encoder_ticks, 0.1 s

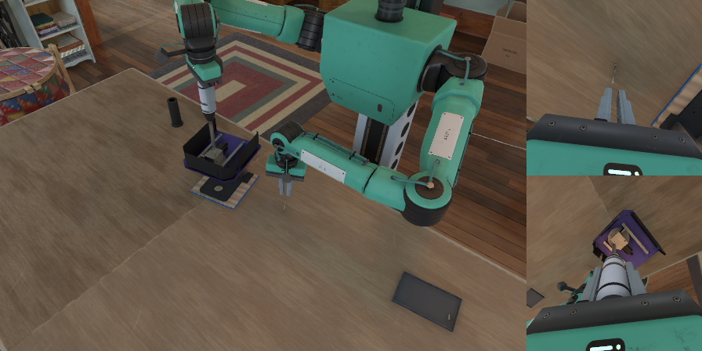R joints 113 40 -92 95 -71 102 76, 586 -207 349, 0 0 -100, -34 -94 0, 36. L joints 76 17 -89 106 76 -91 -64, 481 -26 52, 0 0 -100, 46 -89 0, 10. Torso joints 553. Base. Camera 1095 444 883, -52 -48 -70, -66 75 -2
3337,2508,1006,3124,1240,3204,2908,36,2914,2236,1040,3249,2914,1012,1318,10,553,0,0,2048

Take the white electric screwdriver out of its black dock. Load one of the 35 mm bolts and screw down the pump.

3336,2509,1006,3124,1239,3203,2909,26,2913,2236,1040,3249,2914,1012,1318,10,553,0,0,2048
